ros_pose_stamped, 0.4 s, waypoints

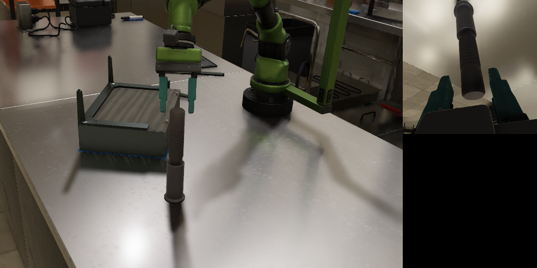R 530 314 217, 22 38 -90, -87 50 0, 48. Camera 977 1098 604, -49 -75 -44, -85 52 5
pose: {position: {x: 0.5301, y: 0.3137, z: 0.2166}, orientation: {x: -0.486, y: 0.844, z: 0.115, w: 0.196}}
gripper: {position: 0.0482}

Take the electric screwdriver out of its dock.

pose: {position: {x: 0.5451, y: 0.3392, z: 0.1541}, orientation: {x: -0.487, y: 0.844, z: 0.114, w: 0.197}}
